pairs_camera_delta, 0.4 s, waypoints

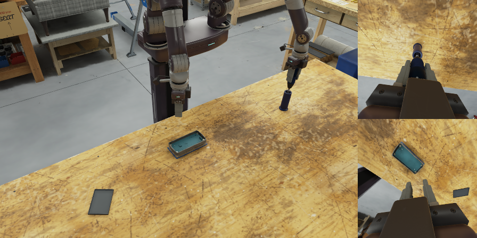R 1 -33 1217, 0 76 65, -8 65 -75, 30. L 568 -206 1491, 0 76 65, -85 35 -41, 37. Base. Camera 1767, 0 -76 -65

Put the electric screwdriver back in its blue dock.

R: position x=+0 y=+0 z=+0 | L: position x=-2 y=+18 z=+16 rotation rx=-0.2 ry=+0.0 rz=+0.0 grip=-10
